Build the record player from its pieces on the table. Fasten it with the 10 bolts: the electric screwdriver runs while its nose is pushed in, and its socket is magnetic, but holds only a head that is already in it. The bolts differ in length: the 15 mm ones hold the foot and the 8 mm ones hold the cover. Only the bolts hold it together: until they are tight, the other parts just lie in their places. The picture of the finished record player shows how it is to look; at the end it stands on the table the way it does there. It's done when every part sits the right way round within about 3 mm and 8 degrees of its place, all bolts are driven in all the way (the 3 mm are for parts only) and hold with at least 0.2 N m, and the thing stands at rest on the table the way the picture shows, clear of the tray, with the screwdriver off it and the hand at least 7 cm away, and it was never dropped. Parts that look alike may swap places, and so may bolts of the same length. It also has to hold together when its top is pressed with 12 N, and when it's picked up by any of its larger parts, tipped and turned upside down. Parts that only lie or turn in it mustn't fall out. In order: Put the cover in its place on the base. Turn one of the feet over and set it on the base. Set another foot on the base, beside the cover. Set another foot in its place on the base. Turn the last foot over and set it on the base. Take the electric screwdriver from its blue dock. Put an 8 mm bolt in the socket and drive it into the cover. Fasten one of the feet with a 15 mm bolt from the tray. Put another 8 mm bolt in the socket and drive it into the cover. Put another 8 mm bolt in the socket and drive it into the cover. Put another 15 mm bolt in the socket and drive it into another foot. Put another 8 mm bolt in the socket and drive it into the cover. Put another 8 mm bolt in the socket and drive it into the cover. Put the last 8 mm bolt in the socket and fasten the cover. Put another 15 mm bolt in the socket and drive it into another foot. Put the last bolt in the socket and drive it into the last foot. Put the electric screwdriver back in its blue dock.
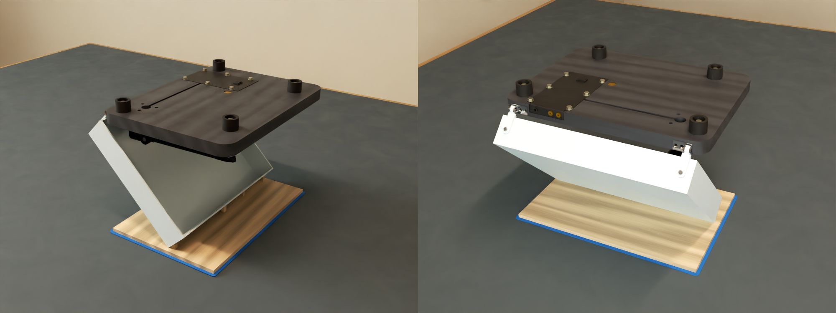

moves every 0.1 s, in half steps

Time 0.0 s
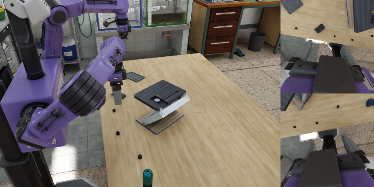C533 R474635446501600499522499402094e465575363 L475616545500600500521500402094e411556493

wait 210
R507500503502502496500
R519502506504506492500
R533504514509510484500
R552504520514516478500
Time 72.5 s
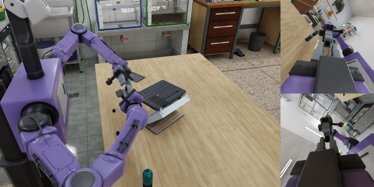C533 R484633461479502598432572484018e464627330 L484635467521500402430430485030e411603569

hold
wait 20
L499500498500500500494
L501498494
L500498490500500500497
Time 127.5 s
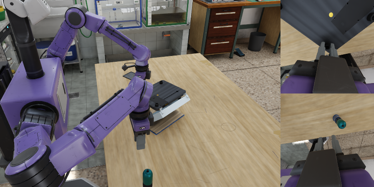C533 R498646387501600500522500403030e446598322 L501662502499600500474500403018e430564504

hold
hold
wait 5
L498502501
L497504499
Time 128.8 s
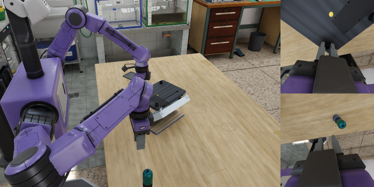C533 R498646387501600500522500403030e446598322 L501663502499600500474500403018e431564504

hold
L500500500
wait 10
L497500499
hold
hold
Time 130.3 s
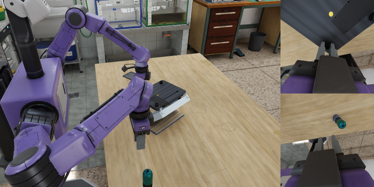C533 R498646387501600500522500403030e446598322 L500664502499600500474500403018e431564504

hold
L500500500
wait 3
L500500500500500500515
L500500500500500500512
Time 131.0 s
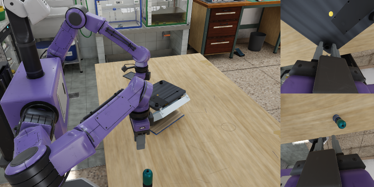C533 R498646387501600500522500403030e446598322 L500664502499600500474500403031e431564504

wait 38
L500496500
L500490500
L497480502
L492470506500496500500
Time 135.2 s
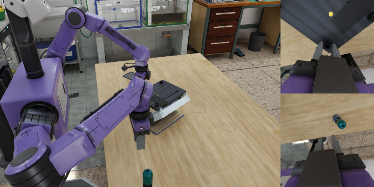C533 R499646387501600500522500403030e446598322 L500662502499600500474500403030e430564504

L475464512500492500504
L451464521500484500500
L429478531500476500500
L411500539500470500500
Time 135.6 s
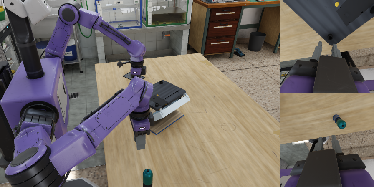C533 R499646387501600500522500403030e446598322 L493657505500600500482500402034e424560504

L401528543500466500500
L398554545500466500500
L402578545500466500500
L409594545498468501500
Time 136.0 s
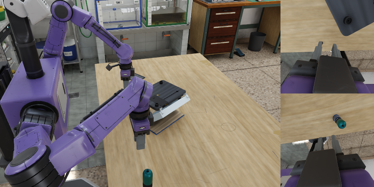C533 R498646387501600500522500403030e446598322 L478665512500600500500500400034e416556505

L418608539498472501500
L427616535501476502500
L435616529501478502500
L442610525501480502500
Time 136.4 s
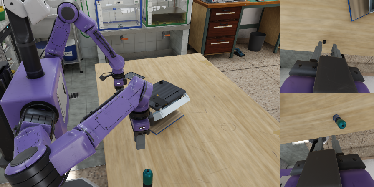C533 R498646388501600500522500403030e446598322 L467683517499600499513499401034e421559507

L451592521500484500500
L461570517502488499500
L473544511
L485524506
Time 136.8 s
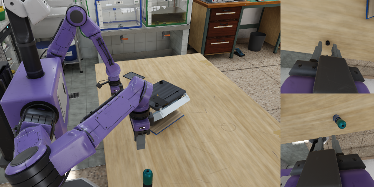C533 R498646388501600500522500403030e446598322 L461693519500600499520500402034e428563510

L494510502500498500500
hold
hold
hold
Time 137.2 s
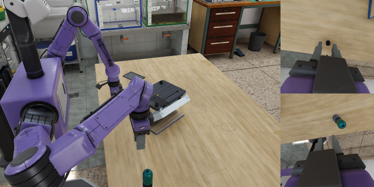C533 R498646387501600500522500403030e446598322 L461694519499600499520499402034e429564511

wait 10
L496504498
L493510497
L488520493
L484532491
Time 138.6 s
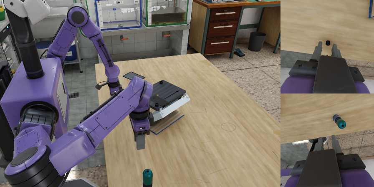C533 R498646387501600500522500403030e446598322 L460695519499600499520499402034e430564511

L484542491
L487546492
L493542493
L497534495
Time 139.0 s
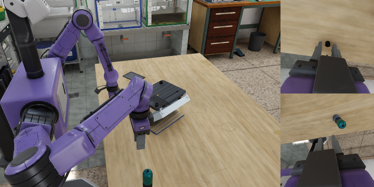C533 R498646387501600500522500403030e446598322 L458702518499600499520499402034e435568511

L498524497
L500516500
L500508500
hold
